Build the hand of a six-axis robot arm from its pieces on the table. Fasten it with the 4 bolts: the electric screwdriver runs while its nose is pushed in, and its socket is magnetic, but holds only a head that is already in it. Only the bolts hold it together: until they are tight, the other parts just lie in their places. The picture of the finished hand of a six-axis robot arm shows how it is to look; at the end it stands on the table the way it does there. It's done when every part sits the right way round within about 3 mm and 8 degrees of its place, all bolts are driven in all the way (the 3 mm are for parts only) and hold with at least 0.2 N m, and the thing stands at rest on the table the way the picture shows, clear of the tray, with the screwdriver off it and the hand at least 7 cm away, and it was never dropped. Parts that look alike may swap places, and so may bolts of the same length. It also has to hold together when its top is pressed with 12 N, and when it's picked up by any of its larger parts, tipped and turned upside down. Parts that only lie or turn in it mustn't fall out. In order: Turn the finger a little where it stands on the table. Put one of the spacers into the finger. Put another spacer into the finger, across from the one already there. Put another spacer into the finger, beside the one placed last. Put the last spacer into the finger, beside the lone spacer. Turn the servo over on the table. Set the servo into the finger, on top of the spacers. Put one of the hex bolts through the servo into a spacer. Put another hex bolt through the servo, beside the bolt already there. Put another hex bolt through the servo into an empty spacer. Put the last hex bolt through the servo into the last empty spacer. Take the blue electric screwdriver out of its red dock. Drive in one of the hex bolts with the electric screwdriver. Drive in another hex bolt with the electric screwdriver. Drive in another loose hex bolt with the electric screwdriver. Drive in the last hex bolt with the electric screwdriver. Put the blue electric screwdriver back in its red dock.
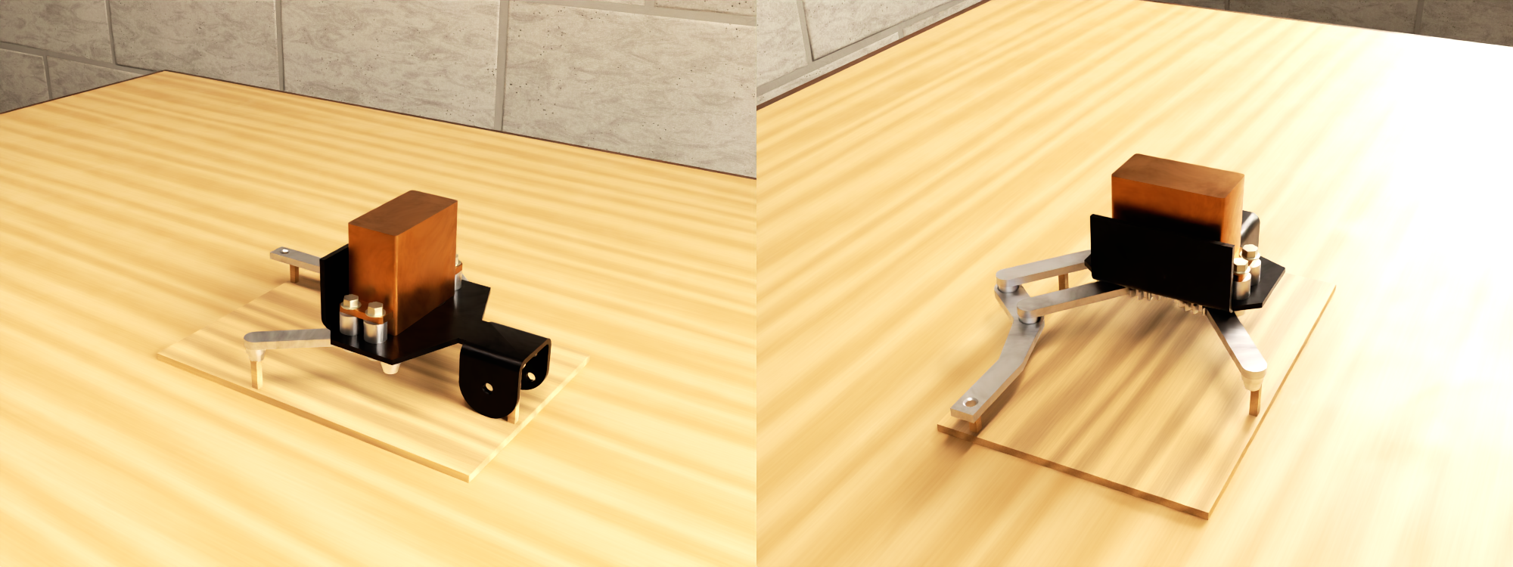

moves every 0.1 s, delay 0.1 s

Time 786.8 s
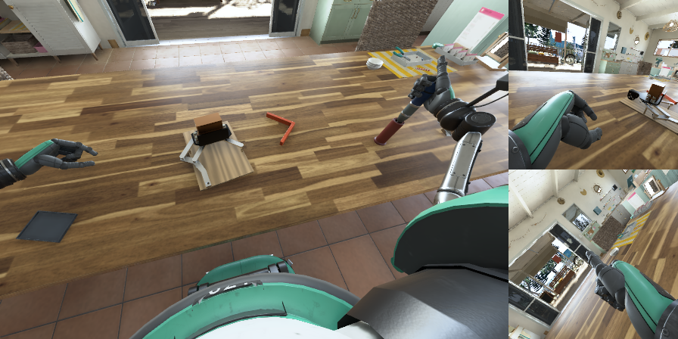C556 R625567382430504572572498570000t566595580i522535563m505534569r489529564l472543574e594586263 L378607331578559519503528404007t514469624i515437625m507456574r490460566l479461559e387570233 E486549

R498498499
R498499498
R498500498
R499502499
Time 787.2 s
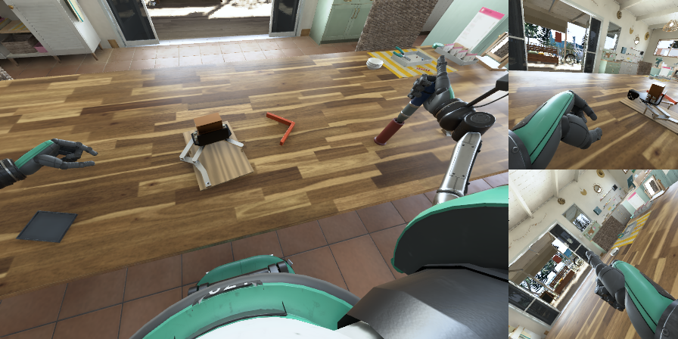C556 R624567382430504572572498570000t566595580i522535563m505534569r489529564l472543574e593587263 L378607331578559519503528404007t514469624i515437625m507456574r490460566l479461559e387570233 E486549

R500503500
R500503500
R500503500
R500503499
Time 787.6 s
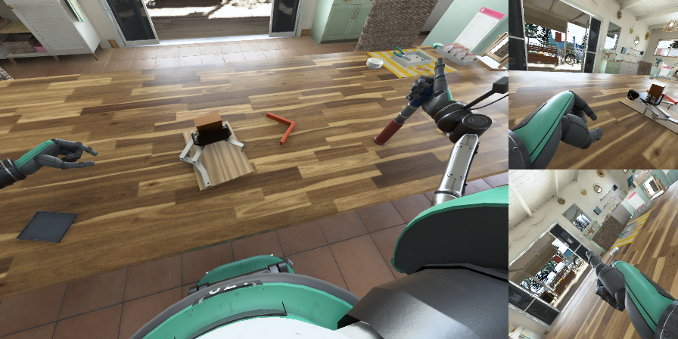C556 R624569382430504572572497570000t566595580i522535563m505534569r489529564l472543574e593587263 L378607331578559519503527404007t514469624i515437625m507456574r490460566l479461559e387570233 E486549

R500503499
R500503500
R500504500
R500505500
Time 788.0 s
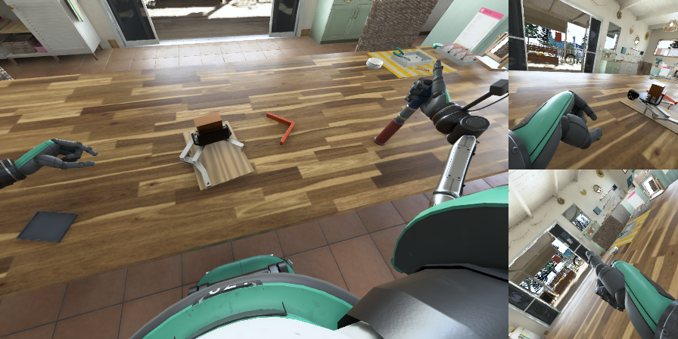C556 R624570382430504572572498570000t566595580i523535563m505534568r489529564l472543574e592587263 L378607331578559519503528404007t514469624i515437625m507456574r490460566l479461559e387570233 E486549

R500499500
hold
hold
hold
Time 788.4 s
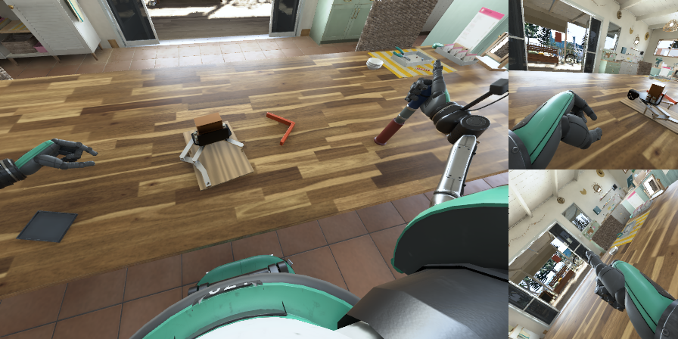C556 R624570382430505572572498570000t566595580i523535563m505534568r489529564l472543574e593587263 L378607331578559519503527404007t514469624i515437625m507456574r490460566l479461559e387570233 E486549

hold
hold
hold
hold
hold
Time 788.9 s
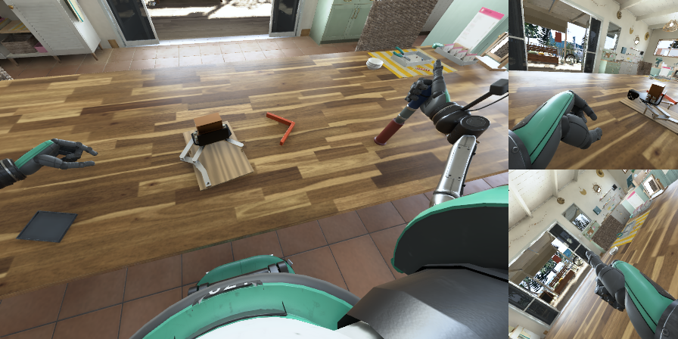C556 R624570382430505572572498570000t566595580i523535563m505534568r489529564l472543574e592587263 L378607331578559519503528404007t514469624i515437625m507456574r490460566l479461559e387570233 E486549

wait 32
R500500500500500500500t499500500i500502497m500503495r499503496
Ri499505512m500507511r500507512l500503504
Ri499522532m500526533r499525533l498513512
R500500500500499500500i501541538m500541538r498541536l497521515
Ri501535525m500540526r498537523l497520511
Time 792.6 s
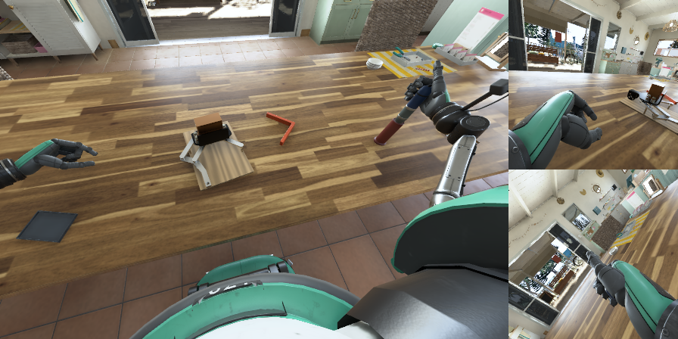C556 R624570382430504572572498570000t565595580i522547588m505549594r489544589l471551583e593587263 L378607331578559519503528404007t514469624i515437625m507456574r490460566l479461559e387570233 E486549

Ri501524509m500524509r499522509
Ri501510502m500511502r500511504l499506501
Rr500506502
Ri500502500l500501500
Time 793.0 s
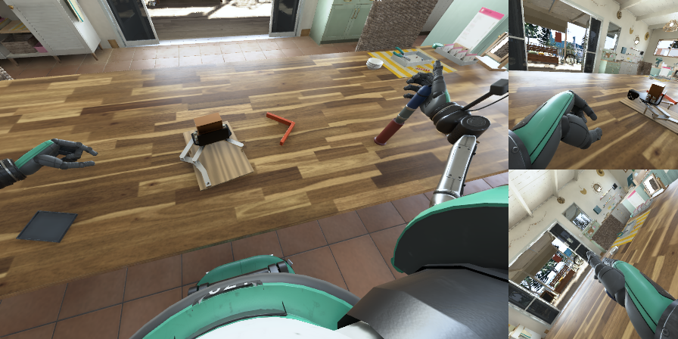C556 R624570382430504571571498570000t565595580i523579605m505583611r487576605l468568591e593587263 L378607331578559519503528404007t514469624i515437625m507456574r490460566l479461559e387570233 E486549

hold
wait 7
R501499499
R506499498
R513499496
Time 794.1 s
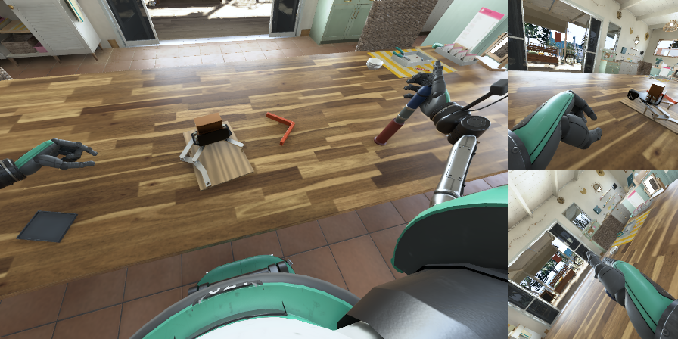C556 R624570382430504571571498570000t565595580i523581605m505584611r487578605l468568591e593587263 L378607331578559519503528404007t514469624i515437625m507456574r490460566l479461559e387570233 E486549

R520499492
R526499488
R529498485
R531498483
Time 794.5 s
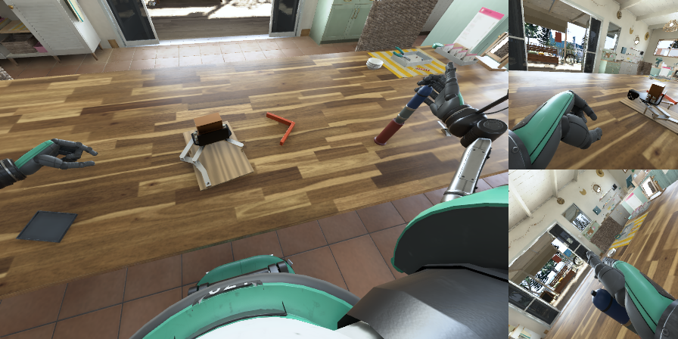C556 R633570378430504571571498570000t565595580i523581605m505584611r487578605l468568591e595585263 L378607331578559519503528404007t514469624i515437625m507456574r490460566l479461559e387570233 E486549

R532498480
R531498478
R524498480
R516498485
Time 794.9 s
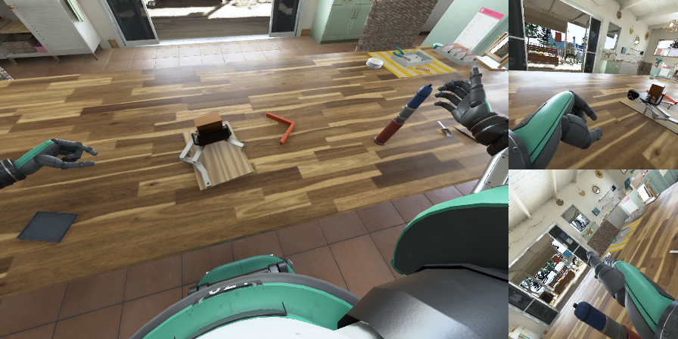C556 R645569370430504571571498570000t565595580i523581605m505584611r487578605l468568591e600582262 L378607331578559519503528404007t514469624i515437625m507456574r490460566l479461559e387570233 E486549

R508499492
hold
hold
hold
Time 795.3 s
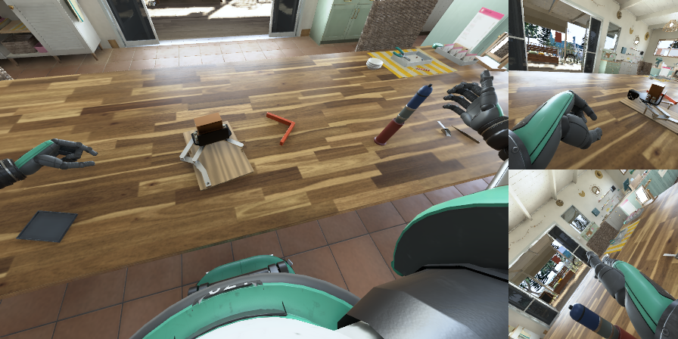C556 R648569367430504571571498570000t565595580i523581605m505584611r487578605l468568591e602581261 L378607331578559519503528404007t514469624i515437625m507456574r490460566l479461559e387570233 E486549

hold
hold
hold
hold
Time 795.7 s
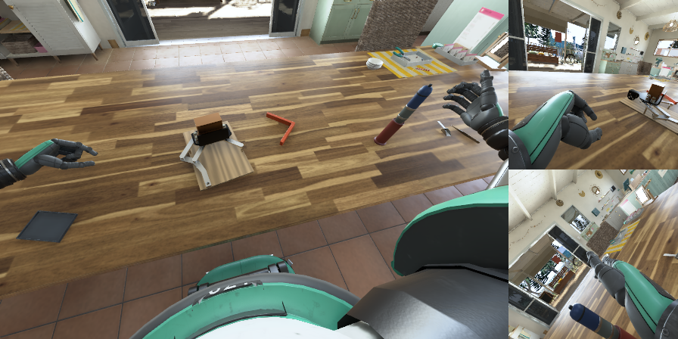C556 R648569367430504571571498570000t565595580i523581605m505584611r487578605l468568591e601581261 L378607331578559519503528404007t514469624i515437625m507456574r490460566l479461559e387570233 E486549

hold
hold
hold
hold
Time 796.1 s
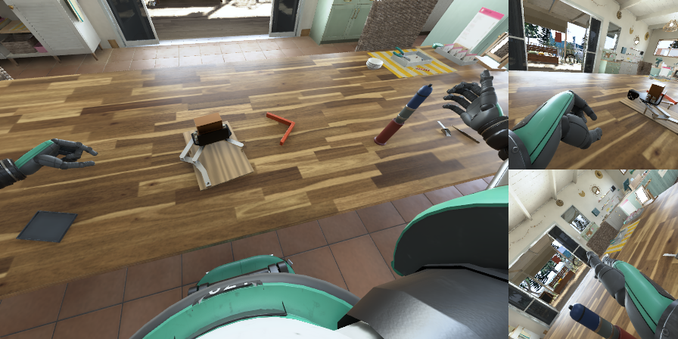C556 R648569367430504571571498570000t565595580i523581605m505584611r487578605l468568591e601581261 L378607331578559519503528404007t514469624i515437625m507456574r490460566l479461559e387570233 E486549

done
